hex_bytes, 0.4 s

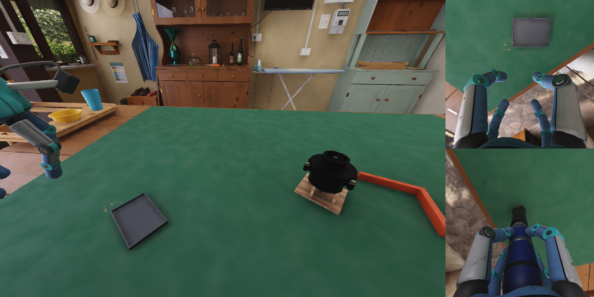R 736 151 81, 3 100 0, 94 -3 34, 27, tips 0 -20 122, 21 0 122, 0 20 123, -21 0 122. L -276 143 172, 0 100 0, 100 0 0, 60, tips 0 36 123, 36 0 123, 0 -37 123, -37 0 123. Base. Head 0 32. Camera 311, 0 52 85, 100 0 0

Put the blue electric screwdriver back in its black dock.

80980680E800800800C0C80D6758F8A257DA9B781AA4EA0D5CA7DA9C080080080080080080087B800800800800800800800800800800800800800800800800800
